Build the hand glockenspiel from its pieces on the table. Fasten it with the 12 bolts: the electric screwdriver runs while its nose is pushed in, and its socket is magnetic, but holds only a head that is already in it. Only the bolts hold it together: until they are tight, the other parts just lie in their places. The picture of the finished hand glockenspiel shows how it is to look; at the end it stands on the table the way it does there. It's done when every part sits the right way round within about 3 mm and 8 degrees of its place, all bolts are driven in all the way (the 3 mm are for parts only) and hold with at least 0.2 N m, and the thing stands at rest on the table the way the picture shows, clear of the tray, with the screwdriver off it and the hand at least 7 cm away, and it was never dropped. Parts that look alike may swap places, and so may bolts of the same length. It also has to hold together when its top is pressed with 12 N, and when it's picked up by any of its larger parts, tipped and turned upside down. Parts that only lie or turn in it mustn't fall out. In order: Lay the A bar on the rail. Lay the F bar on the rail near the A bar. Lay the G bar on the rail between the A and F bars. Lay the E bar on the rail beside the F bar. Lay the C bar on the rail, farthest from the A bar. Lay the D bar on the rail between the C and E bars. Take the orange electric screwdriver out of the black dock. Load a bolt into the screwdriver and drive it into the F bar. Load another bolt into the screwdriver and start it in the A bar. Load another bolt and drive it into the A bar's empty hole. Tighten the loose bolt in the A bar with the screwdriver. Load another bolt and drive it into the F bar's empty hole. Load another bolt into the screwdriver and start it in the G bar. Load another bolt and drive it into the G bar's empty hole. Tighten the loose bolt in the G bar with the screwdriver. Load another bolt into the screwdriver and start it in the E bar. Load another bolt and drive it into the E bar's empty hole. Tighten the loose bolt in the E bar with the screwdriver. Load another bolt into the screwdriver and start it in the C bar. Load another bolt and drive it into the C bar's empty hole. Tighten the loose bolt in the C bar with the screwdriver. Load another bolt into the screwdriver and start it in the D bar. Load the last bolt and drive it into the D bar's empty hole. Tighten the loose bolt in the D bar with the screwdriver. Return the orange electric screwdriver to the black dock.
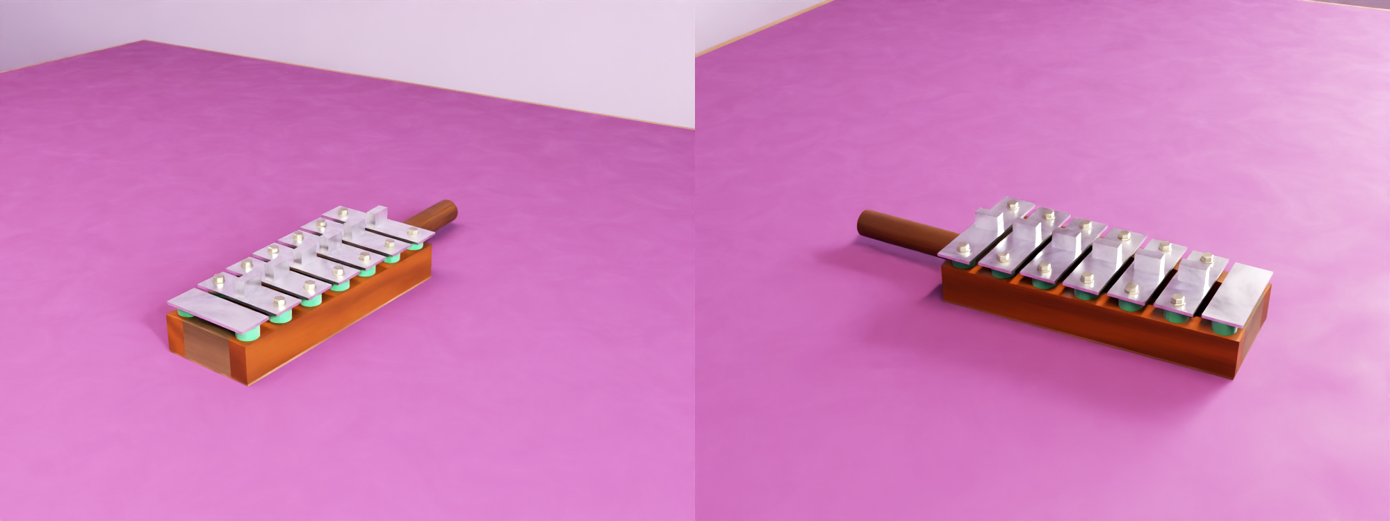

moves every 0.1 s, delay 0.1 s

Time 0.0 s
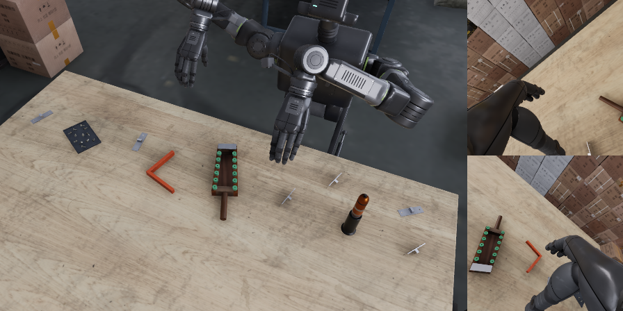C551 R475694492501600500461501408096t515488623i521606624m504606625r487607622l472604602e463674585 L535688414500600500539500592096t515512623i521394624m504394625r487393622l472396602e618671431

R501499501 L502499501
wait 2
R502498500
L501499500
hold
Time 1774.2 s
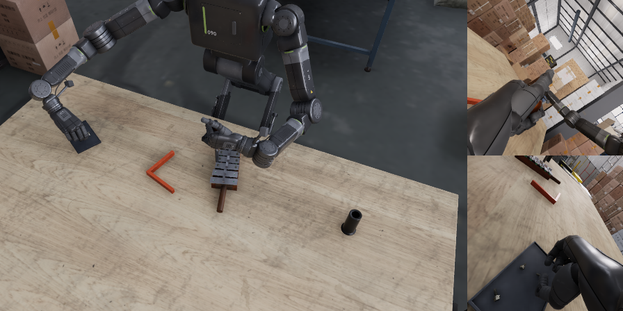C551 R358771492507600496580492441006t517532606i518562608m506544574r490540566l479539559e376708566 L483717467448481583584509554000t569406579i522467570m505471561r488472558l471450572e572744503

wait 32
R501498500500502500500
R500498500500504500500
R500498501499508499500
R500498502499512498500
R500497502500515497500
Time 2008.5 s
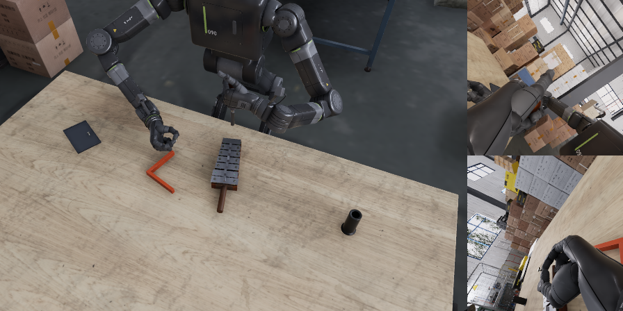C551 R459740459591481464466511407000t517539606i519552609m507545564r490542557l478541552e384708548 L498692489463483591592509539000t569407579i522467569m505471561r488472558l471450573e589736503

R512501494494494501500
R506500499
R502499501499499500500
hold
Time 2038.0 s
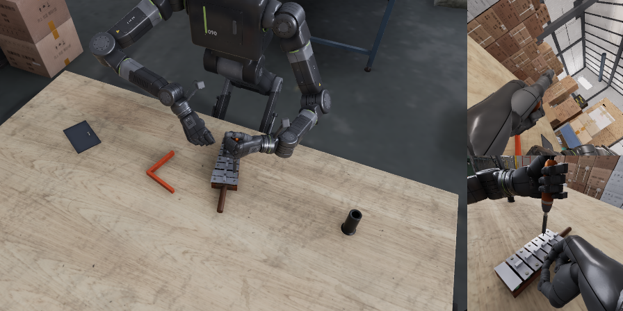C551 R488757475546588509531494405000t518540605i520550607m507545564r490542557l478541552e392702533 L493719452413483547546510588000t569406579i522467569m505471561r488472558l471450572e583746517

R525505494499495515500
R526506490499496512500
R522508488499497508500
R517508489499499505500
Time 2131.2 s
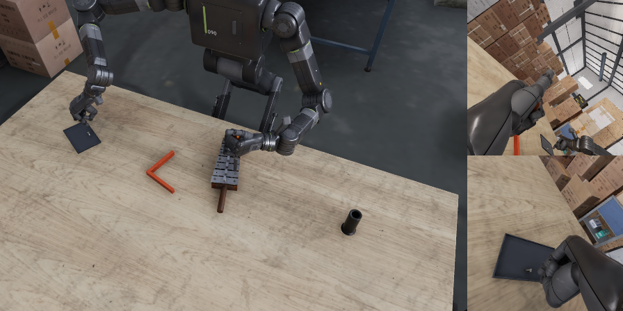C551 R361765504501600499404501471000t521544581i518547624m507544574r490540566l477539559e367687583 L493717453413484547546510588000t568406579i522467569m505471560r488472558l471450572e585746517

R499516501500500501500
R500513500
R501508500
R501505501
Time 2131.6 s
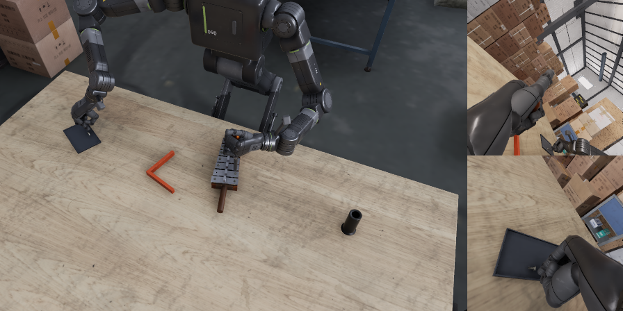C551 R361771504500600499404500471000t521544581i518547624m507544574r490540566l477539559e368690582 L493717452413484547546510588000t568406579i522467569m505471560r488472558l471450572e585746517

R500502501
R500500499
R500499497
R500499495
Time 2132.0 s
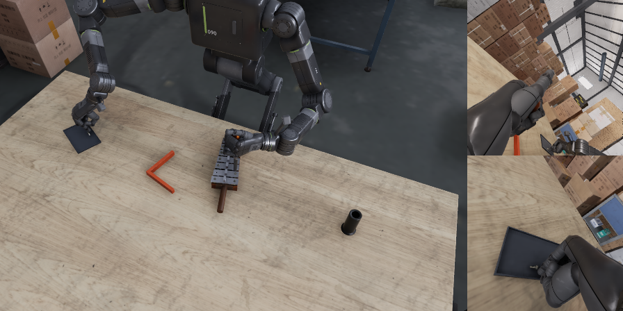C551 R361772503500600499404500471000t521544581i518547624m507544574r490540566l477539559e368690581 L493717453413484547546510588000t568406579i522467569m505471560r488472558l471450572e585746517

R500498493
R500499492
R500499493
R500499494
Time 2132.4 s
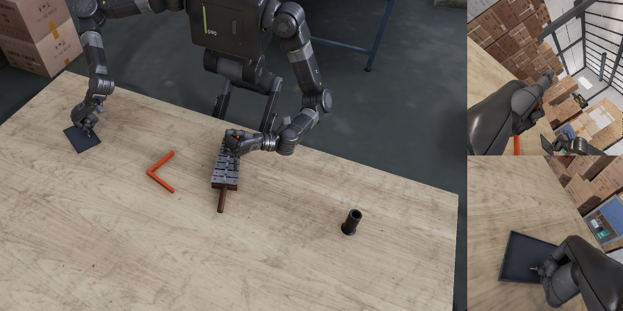C551 R361772500500600499404500471000t521544581i518547624m507544574r490540566l477539559e368691579 L493717452413484547546510588000t568406579i522467569m505471560r488472558l471450572e585746517

R499499494
R500499493
R500498494
R500494498
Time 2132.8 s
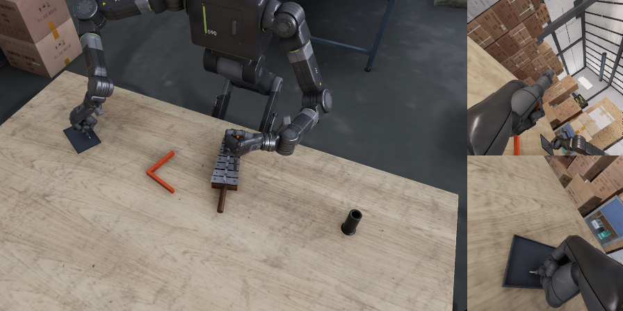C551 R360772498500600499404500471000t521544581i518547624m507544574r490540566l477539559e368691576 L493717452413484547546510588000t568406579i522467569m505471560r488472558l471450572e585746517

R500489502
R502481506
R502477507
R502477506
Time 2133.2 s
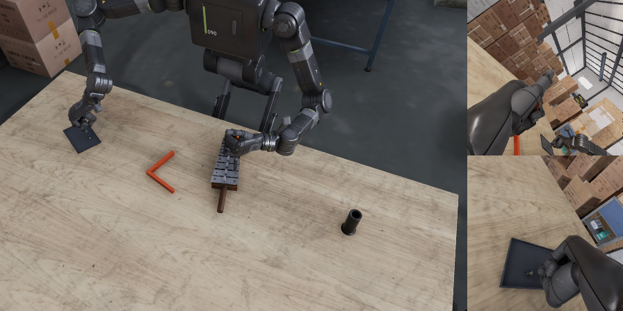C551 R361765499500600499404500471000t521544581i518547624m507544574r490540566l477539559e368688579 L493717452413484547546510588000t568406579i522467569m505471560r488472558l471450572e584746517

R501483505
R501491503
R500496501
hold
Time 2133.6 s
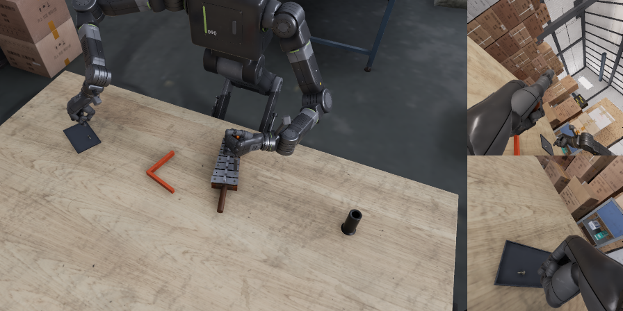C551 R361761500500600499404500471000t521544581i518547624m507544574r490540566l477539559e367687581 L493717453413484547546510588000t568406579i522467569m505471560r488472558l471450572e584746517

hold
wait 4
Rt500500504i499506502
Rt499496522i498517504
Rt496476540i497538503l501500500
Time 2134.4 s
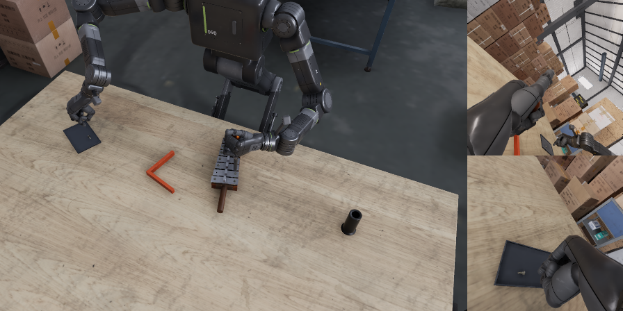C551 R361761500500600499404500471000t521544587i517553626m507544574r490540566l477539559e367687581 L493717453413484547546510588000t568406579i522467569m505471560r488472558l471450572e584746517

Rt494452538i498547499
Rt496449521i500536497
Rt498469505
Rt499486498i500514496
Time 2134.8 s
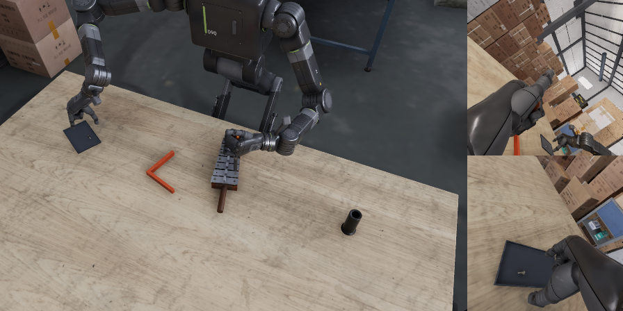C551 R361761500500600499404500471063t515492624i516597626m507544574r490540566l478539559e367687581 L493717453413484547546510588000t568406579i522467569m505471560r488472558l471450572e585746517

Rt500495498
Rt500496499
hold
hold
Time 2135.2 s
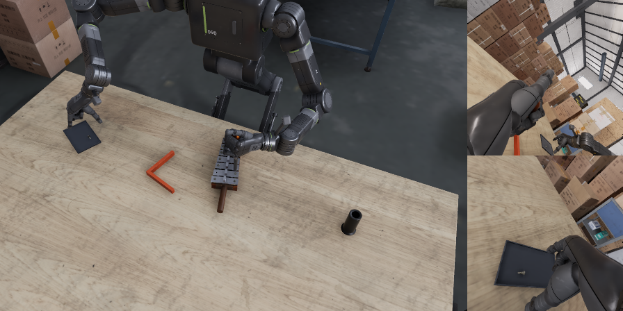C551 R361761500500600499404500471070t515488623i515603625m507544574r490540566l478539559e367687581 L493717453413484547546510588000t568406579i522467569m505471560r488472558l471450572e585746517

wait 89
R500500500t500507502i500497501
Rt500513502i500491501
R501500500t500515500i500488500
Rt500511498
Rt500508493
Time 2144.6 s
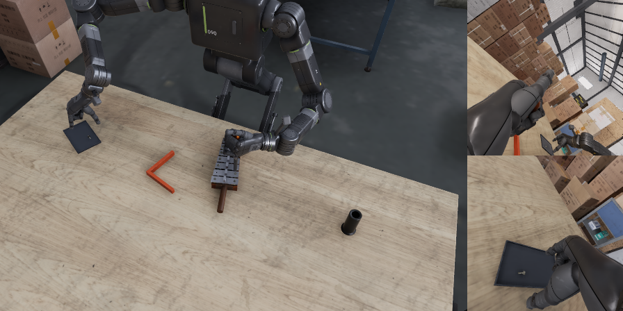C551 R361761500500600499404500471050t516502625i515591627m507544574r490540566l478539559e367687581 L493717453413484547546510588000t568406579i522467569m505471560r488472558l471450572e585746517

Rt500509487i500495490
Rt500510485i500489483
Rt501510488i501489484
Rt501513494i501491491
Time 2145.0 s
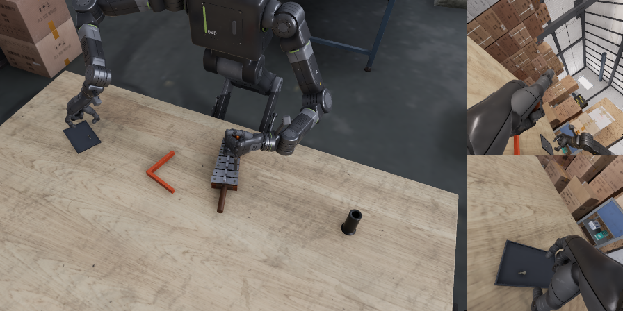C551 R361761500500600499404500471033t516514610i515580613m507544574r490540566l478539559e367687581 L493717453413484547546510588000t568406579i522467569m505471560r488472558l471450572e585746517

Ri502490498
Rt501511499i501489499
Ri502488500
Ri501495500
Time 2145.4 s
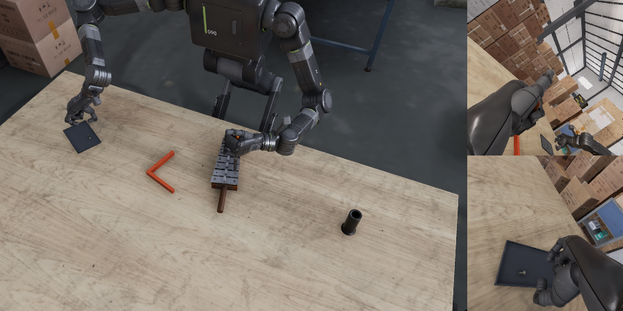C551 R361761500500600499404500471014t517527606i517568608m507544574r490540566l478539559e367687581 L493717453413484547546510588000t568406579i522467569m505471560r488472558l471450572e584746517

Rt500502500i500495500
Rt500505500i500496500
Rt500496500i501496499r500500499l501500500
Rt500499499i501494498m500500497r500500497l501501498
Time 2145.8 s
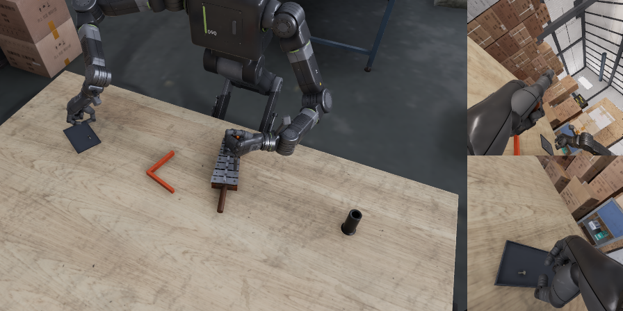C551 R361761500500600499404500471005t517532606i518561608m507544574r490540566l478539559e367687581 L493717453413484547546510588000t568406579i522467569m505471560r488472558l471450572e584746517

Rt500500499
Rm500500497r500500497l501500497
Rm500500497r500500497l500500498
Rt500502499m500500497r500500497l500500498
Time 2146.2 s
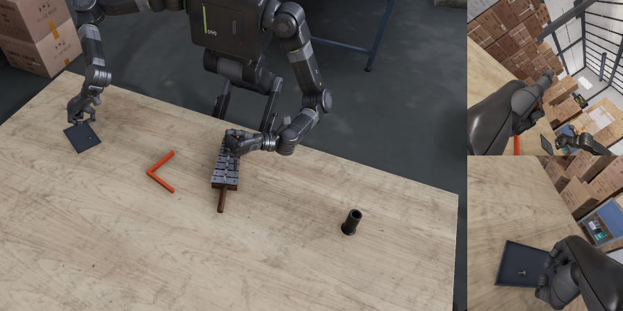C551 R361761500500600499404500471003t517532605i519556606m507544571r490540563l479539557e367687581 L493717453413484547546510588000t568406579i522467569m505471560r488472558l471450572e584746517

Rm500500497r500500497l500500498
Rt500502500i499504502m499500502r500500502l500499504
hold
Rt500501501m500500503r500500503l500500504
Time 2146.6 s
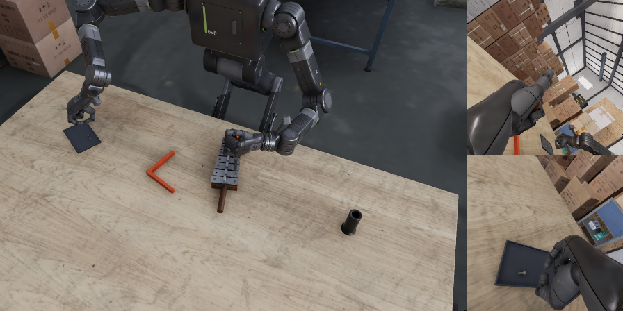C551 R361761500500600499404500471002t517534605i518558607m506543569r490540562l479539557e367687581 L493717453413484547546510588000t568406579i522467569m505471560r488472558l471450572e584746517

Rt500500501m500500502r500500502
R501498500500498500500t500498501i500502500m500500502r500500502
R501499498500495500500m500500502r500500502
R501499497500491500500m500500502
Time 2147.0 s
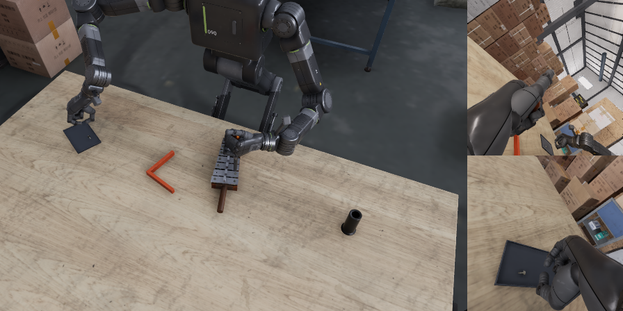C551 R361761500500600499405500468004t517533606i518561608m506543573r490540565l478539559e367687582 L493717452413484547546510588000t568406579i522467569m505471560r488472558l471450572e584746517

R502500496500487500500
R502500496500483500500m500500501
R502501496500481500500
R502503496500480500500
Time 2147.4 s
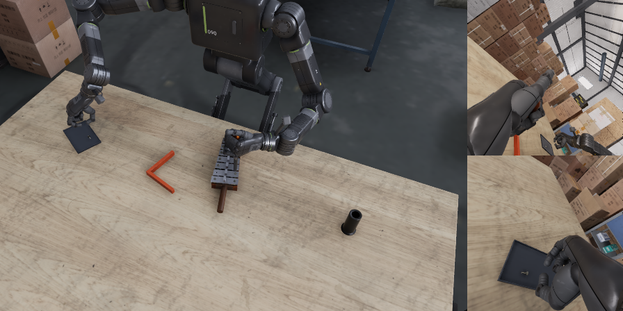C551 R361762498500600500413500451005t517532606i518561608m506543574r490540566l478539559e367686585 L493717452413484547546510588000t568406579i522467569m505471560r488472558l471450572e584746517

R502505496500480500500
R502506497500480500500
R501505497499480500500
R502506497499479500500
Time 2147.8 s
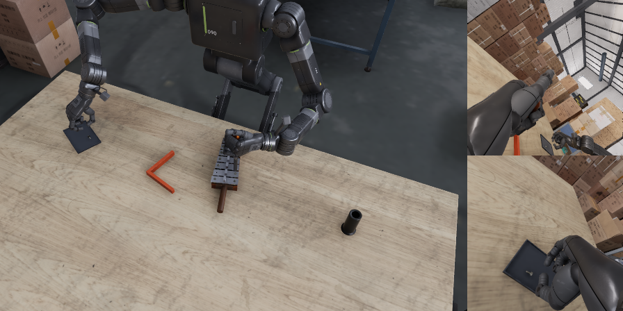C551 R362764497500600500430500429005t517532606i518561608m506543574r490540566l478539559e367686588 L493717453413484547546510588000t568406579i522467569m505471560r488472558l471450572e584746517

R502506498500479500500
R502507498500480500500
R501506498500480499500
R501507498500480499500
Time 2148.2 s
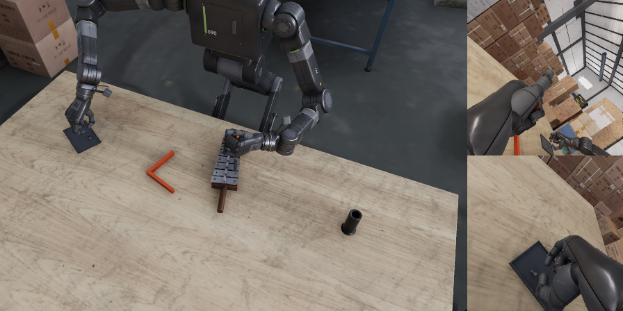C551 R363767496500600500453501412005t517532606i518561608m506543574r490540566l478539559e367685589 L493717453413484547546510588000t568406579i522467569m505471560r488472558l471450572e585746517

R501508498500481500500e500496496
R502509498499483500500
R502509498499486500500
R502510499500490500500
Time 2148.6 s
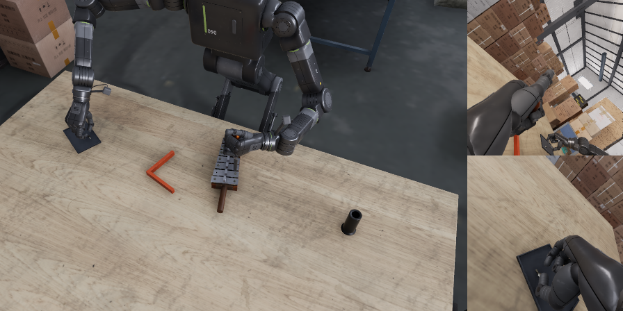C551 R363771495501600500477501403005t517532606i518561608m506543574r490540566l478539559e367685587 L493717453413484547546510588000t568406579i522467569m505471560r488472558l471450572e584745517

R501508499
R501505500500498500500
R501502500
hold
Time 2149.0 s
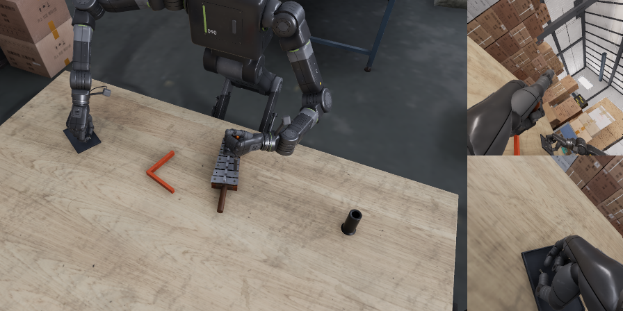C551 R363774495501600501484501401005t517532606i518561608m506543574r490540566l478539559e367685586 L493717452413484547546510588000t568406579i522467569m505471560r488472558l471450572e584745517

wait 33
R500500501
R499502501500500501500
R499503501
R500504500
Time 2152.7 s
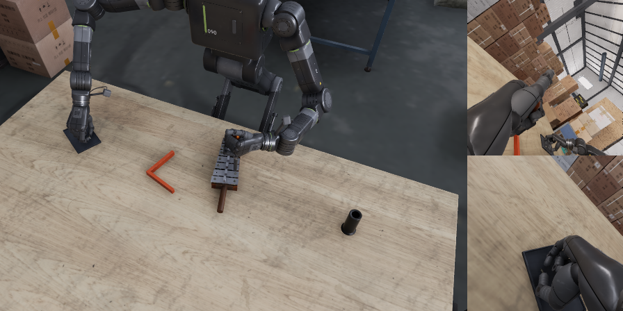C551 R363775495500600501484501401005t517532606i518561608m506543574r490540566l478539559e367686585 L493717453413484547546510588000t568406579i522467569m505471560r488472558l471450572e584745517

R501504500
R502503500
R502501500
hold
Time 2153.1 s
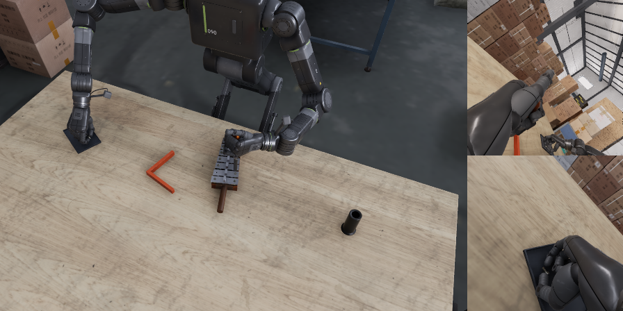C551 R363776495500600500484500401005t517532606i518561608m506543574r490540566l478539559e367686585 L493717453413484547546510588000t568406579i522467569m505471560r488472558l471450572e584745517

hold
Rt500502500i500499500
Rt500505500i500495500
hold
hold
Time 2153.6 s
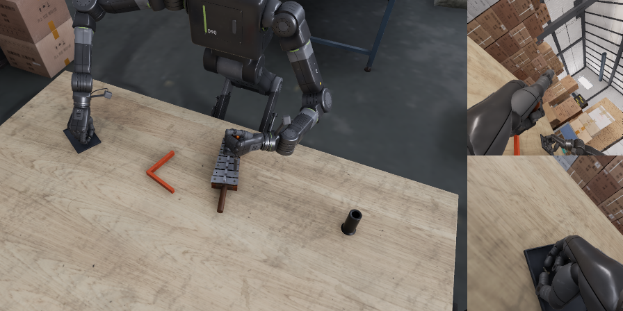C551 R363777494500600500484500401001t517535606i518559607m506543574r490540566l478539559e367686585 L493717453413484547546510588000t568406579i522467569m505471560r488472558l471450572e584745517

Ri500496501
Rt500501500i500496501
Rt500502500i500496500
Rt500502500i500496500
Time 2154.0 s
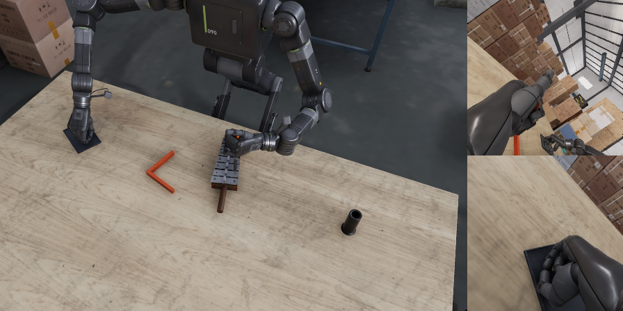C551 R363776494500600500484500401000t517538606i519554608m506543574r490540566l478539559e367686585 L493717453413484547546510588000t568406579i522467569m505471560r488472558l471450572e584745517

Rt500504500
Rt500500499i500499499
Rt501503498i501497498m500500498r500500498l501500499
Rm500500497r500500497l501500497
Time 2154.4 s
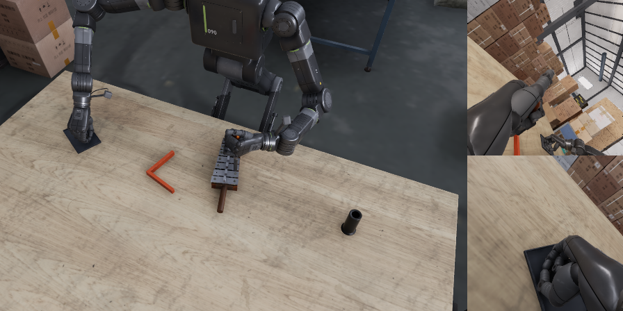C551 R363776494500600500484500401000t517539606i519553608m506543574r490540566l478539559e367686585 L493717453413484547546510588000t568406579i522467569m505471560r488472558l471450572e584745517

Rm500500497
R500499501m500500497r500500497l501500497
R500497500m500500497r500500497l500500498
R500494500i500496498m500500497l500500498
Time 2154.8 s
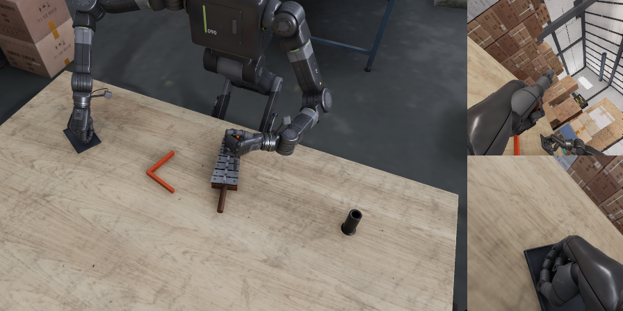C551 R363776495500600501484501401000t518539606i519553608m506543570r490540562l479539556e367686585 L493717453413484547546510588000t568406579i522467569m505471560r488472558l471450572e584745517

R500492499m500500497r500500497l500500498
R501492500m500500497r500501498l500501498
R501494500m500500497
Rm500501498r500501499l500501499
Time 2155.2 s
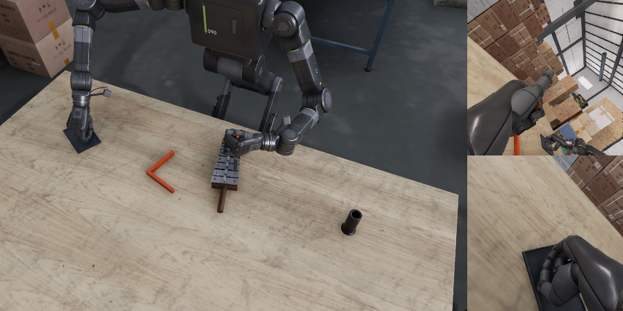C551 R363774495500600501484501401000t518539606i519553608m507544566r490540559l479540554e367685586 L493717453413484547546510588000t568406579i522467569m505471560r488472558l471450572e584745517

Rr499501499l500501499
hold
Rr500501499
Rr500501499
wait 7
Rt500503499
hold
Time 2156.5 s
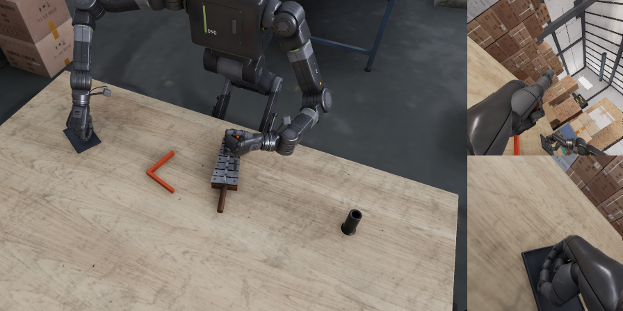C551 R363774494500600501484501401000t518539606i519553608m507544565r490542557l478541552e367685586 L493717453413484547546510588000t568406579i522467569m505471560r488472558l471450572e584745517

hold
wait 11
Ri501496497
hold
hold
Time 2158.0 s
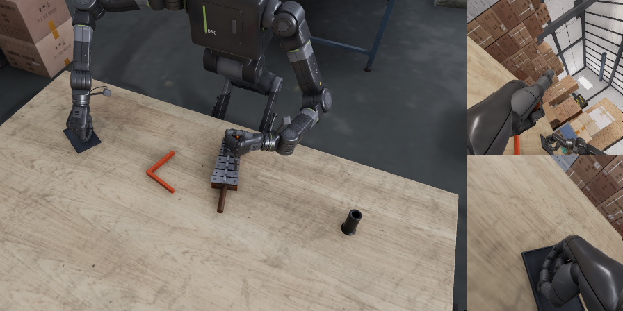C551 R363774494500600501484501401000t518539606i519553608m507544565r490542557l478541552e367685586 L493717453413484547546510588000t568406579i522467569m505471560r488472558l471450572e584745517

hold
hold
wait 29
R501498500500501500500
R500497500500504500500i501495497
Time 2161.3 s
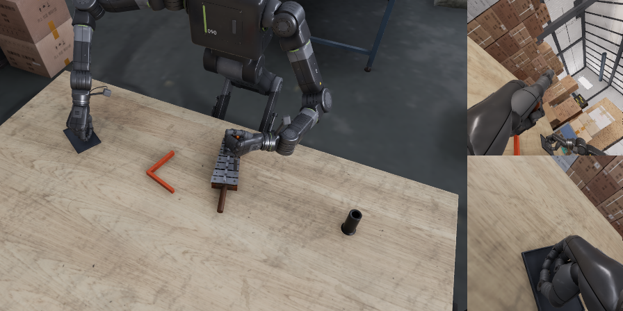C551 R363774494500600501483501401000t518539606i519553608m507544565r490542557l478541552e367685586 L493717453413484547546510588000t568406579i522467569m505471560r488472558l471450572e584745517

R500496501500508500500
R500497501500513500500
R499497501500517500500
R499497500500519501500
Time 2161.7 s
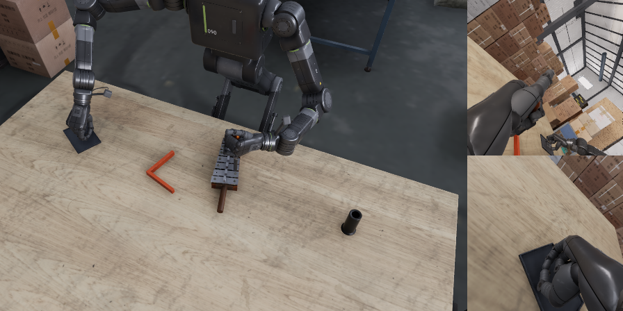C551 R363773495501600500468501405000t518539606i519552608m507544565r490542557l478541552e367687587 L493717453413484547546510588000t568406579i522467569m505471560r488472558l471450572e584745517

R499498500500520501500
R500499500500521500500
R499499500500521500500
R500499500500520500500e500503490
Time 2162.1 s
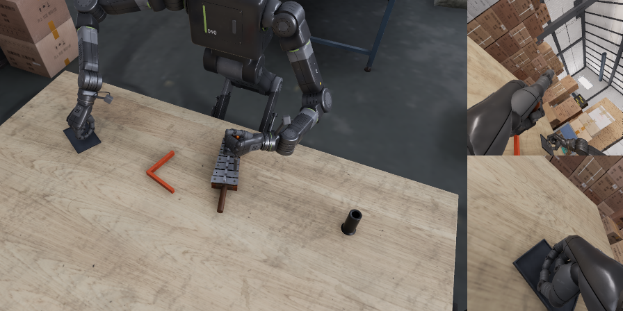C551 R362773495500600500442501418000t518539606i519552608m507544565r490542557l478541552e367689586 L493717453413484547546510588000t568406579i522467569m505471560r488472558l471450572e584745517

R500499500500520500500
R499499500500520500500
R499498500500520500500
R500499500500520501500
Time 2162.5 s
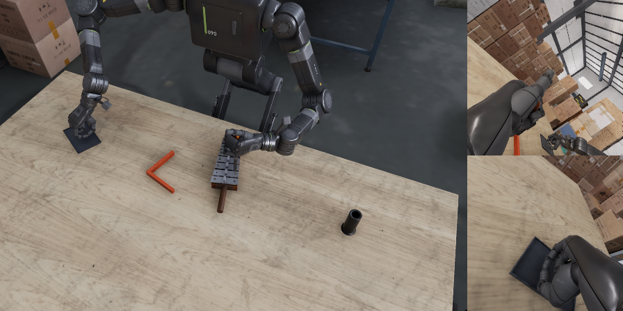C551 R362772494501600500422501438000t518539606i519552608m507544565r490542557l478541552e368691581 L493717453413484547546510588000t568406579i522467569m505471560r488472558l471450572e585746517

R500498500500521501500
R500499500501521500500
R499500501501520500500
R499499500500520500500t499502499
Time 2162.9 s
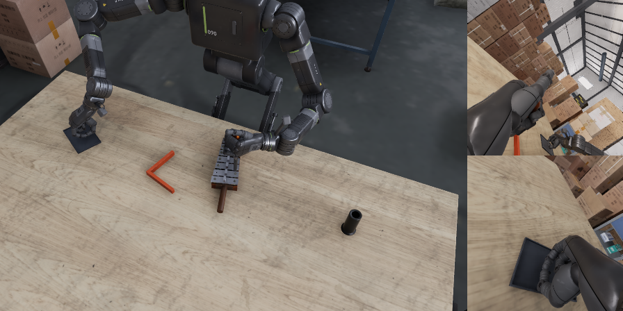C551 R361772495500600500406500466000t518539606i519552608m507544565r490542557l478541552e369693576 L493717452413484547546510588000t568406579i522467569m505471560r488472558l471450572e585746517

R499499500500520500500
R499499500500520500500
R500499500500520500500
R500498501501520500500t500503499
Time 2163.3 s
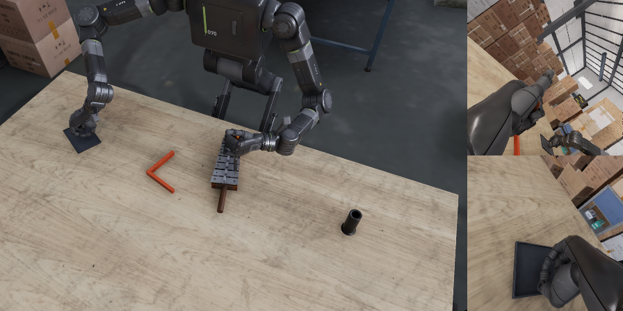C551 R361772494501600499400500491000t517539606i519552608m507544565r490542557l478541552e370695569 L493717452413484547546510588000t568406579i522467569m505471560r488472558l471450572e585746517

R500498501501520500500
R500499500500520500500
R500499500500521500500
R499499501500520501500
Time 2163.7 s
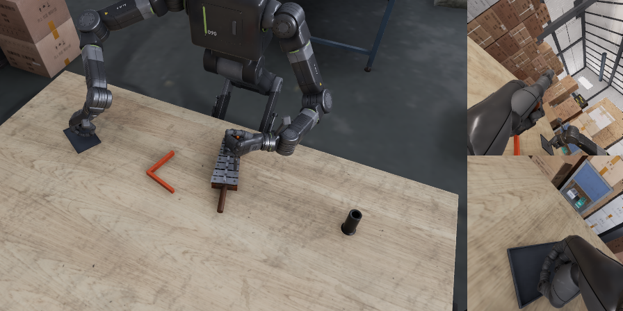C551 R360772495501600500402501519000t517539606i519552608m507544565r490542557l478541552e373697563 L493717452413484547546510588000t568406579i522467569m505471560r488472558l471450572e585746517

R499499500500520500500
R499499501501520500500
R499498501501520500500
R500498501500520500500
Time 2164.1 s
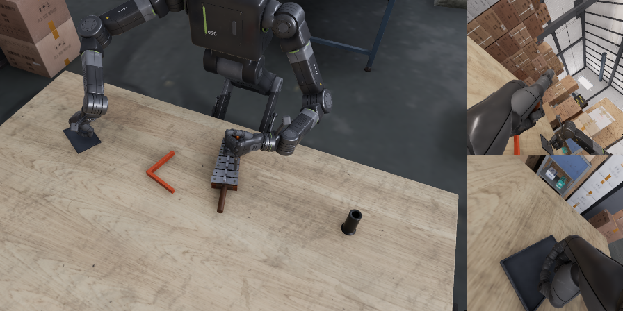C551 R360772495500600500411500546000t517539606i519552608m507544565r490542557l478541552e376699557 L493717452413484547546510588000t568406579i522467569m505471560r488472558l471450572e585746517

R500501501500517500500
R500504500500513500500
R500507500500508501500
R499508500
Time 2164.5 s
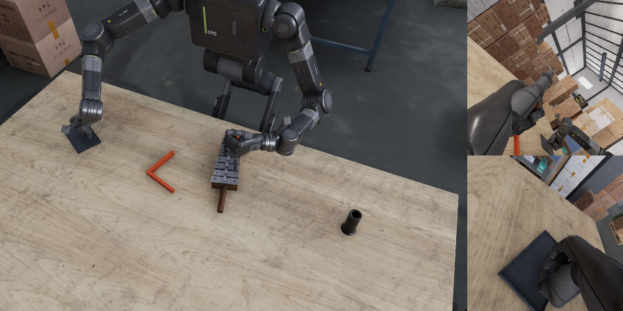C551 R359774495500600500422500563000t517539606i519552608m507544565r490542557l478541552e378702553 L493717452413484547546510588000t568406579i522467569m505471560r488472558l471450572e585746517

R500507500
R499504501
R499502501t500501499i500498498
Rt501500500i500499500
